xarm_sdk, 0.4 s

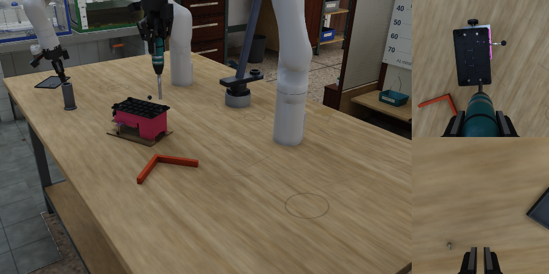R 521 -507 56, -17 3 -98, -17 -99 0, 8. L 381 88 302, 0 0 -100, -93 -36 0, 36. Camera 906 1118 586, -50 -74 -46, -83 56 0
right.set_servo_cartesian([521.3, -507.2, 55.8, 179.8, 10.2, -9.6])
right.set_gripper_position(81)
left.set_servo_cartesian([381.3, 87.6, 302.0, -179.8, 0.1, -68.8])
left.set_gripper_position(362)

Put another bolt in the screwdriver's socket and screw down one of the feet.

right.set_servo_cartesian([505.8, -460.8, 55.2, 180.2, 5.4, -10.0])
right.set_gripper_position(90)
left.set_servo_cartesian([381.2, 87.6, 302.8, -179.8, 0.0, -68.8])
left.set_gripper_position(264)
